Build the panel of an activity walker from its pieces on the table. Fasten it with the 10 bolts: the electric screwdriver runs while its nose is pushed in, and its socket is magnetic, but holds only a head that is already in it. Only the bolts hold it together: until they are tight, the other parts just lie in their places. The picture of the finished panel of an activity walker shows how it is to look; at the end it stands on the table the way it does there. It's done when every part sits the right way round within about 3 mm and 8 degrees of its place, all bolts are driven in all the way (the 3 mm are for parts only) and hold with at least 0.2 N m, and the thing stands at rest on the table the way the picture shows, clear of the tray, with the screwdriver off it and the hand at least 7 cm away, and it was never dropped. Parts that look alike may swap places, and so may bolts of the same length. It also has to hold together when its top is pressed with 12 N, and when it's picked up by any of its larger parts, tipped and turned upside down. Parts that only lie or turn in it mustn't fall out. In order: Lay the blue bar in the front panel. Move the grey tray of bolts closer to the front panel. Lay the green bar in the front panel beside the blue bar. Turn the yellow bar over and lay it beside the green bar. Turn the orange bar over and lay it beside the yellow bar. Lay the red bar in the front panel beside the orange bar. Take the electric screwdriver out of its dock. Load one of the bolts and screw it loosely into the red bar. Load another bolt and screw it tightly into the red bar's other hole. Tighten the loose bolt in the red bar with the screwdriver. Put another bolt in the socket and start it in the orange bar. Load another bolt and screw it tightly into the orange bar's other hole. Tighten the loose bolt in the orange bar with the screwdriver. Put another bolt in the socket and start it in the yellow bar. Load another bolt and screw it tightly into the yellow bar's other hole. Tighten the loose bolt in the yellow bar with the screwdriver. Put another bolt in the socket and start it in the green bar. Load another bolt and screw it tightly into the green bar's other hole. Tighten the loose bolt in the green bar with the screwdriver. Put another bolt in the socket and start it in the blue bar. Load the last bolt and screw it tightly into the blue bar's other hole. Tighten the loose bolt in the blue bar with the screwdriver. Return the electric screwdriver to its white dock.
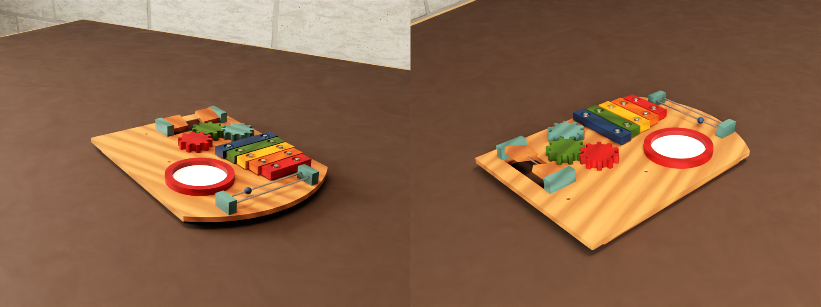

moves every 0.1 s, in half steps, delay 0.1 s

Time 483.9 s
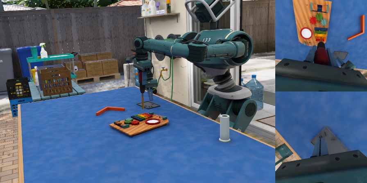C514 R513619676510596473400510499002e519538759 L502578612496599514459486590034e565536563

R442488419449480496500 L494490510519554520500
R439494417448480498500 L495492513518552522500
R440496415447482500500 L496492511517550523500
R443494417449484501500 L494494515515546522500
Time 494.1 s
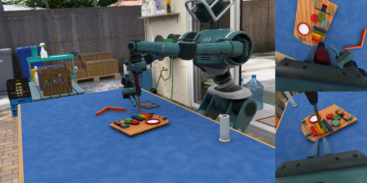C514 R491616638527556422405500468012e513559742 L496582620501600501431500573034e557534578

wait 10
L501500498
L501502498
L501504498
L500504500
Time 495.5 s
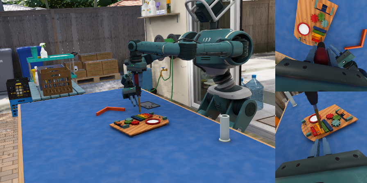C514 R491616638527556422405500468012e513559742 L496583620501600501431500573034e557534577

L500504500
L500502500
L500502500
L500502500
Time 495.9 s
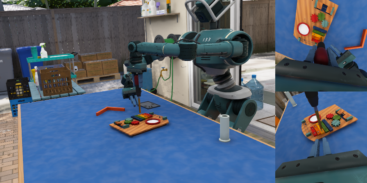C514 R491616638527556422405500468012e513559742 L496584620501600501431500573034e557535577

L498502499
L498502499
L498502499
L500504500
